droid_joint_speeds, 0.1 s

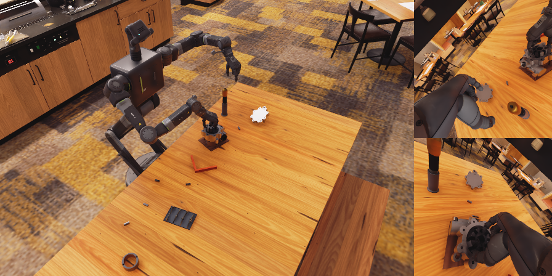R joints 56 12 -60 95 43 -76 25, 470 78 138, -6 3 -100, 73 68 -2, 33, tips 15 13 124, 15 78 125, 6 45 63, -10 43 56, -22 42 51. L joints 81 87 -64 110 92 -67 4, 429 403 303, 0 0 -100, -94 34 0, 45, tips 15 -6 124, 15 -88 125, 6 -44 74, -10 -40 66, -21 -39 60. Torso joints 301. Base. Camera 1277 -1152 1383, -42 61 -67, 84 55 -2

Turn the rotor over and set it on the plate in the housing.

[0.00, 0.03, 0.01, -0.01, 0.02, 0.02, -0.03, 0.81, 0.000, 0.000, 0.000, 0.000, 0.000, 0.000, 0.000, 0.000, 0.000, 0.000, 0.000, 0.000, 0.000, 0.000, 0.000, 0.00, 0.00, 0.00, 0.00, 0.00, 0.00, 0.00, 0.53, 0.000, 0.000, 0.000, 0.000, 0.000, 0.000, 0.000, 0.000, 0.000, 0.000, 0.000, 0.000, 0.000, 0.000, 0.000, 0.000, 0.000, 0.000, 0.00]
